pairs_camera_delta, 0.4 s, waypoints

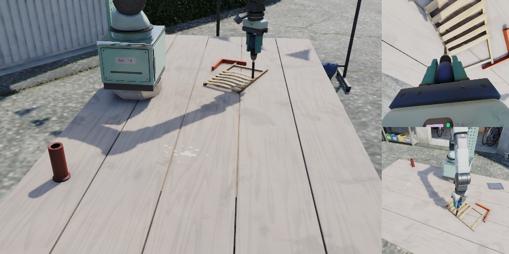R 261 -323 1587, 3 89 46, -66 -33 68, 34. Camera 634, 0 -88 -48

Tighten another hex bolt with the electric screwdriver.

position x=+0 y=+2 z=+2 rotation rx=+0.7 ry=+0.1 rz=-0.1 grip=-34
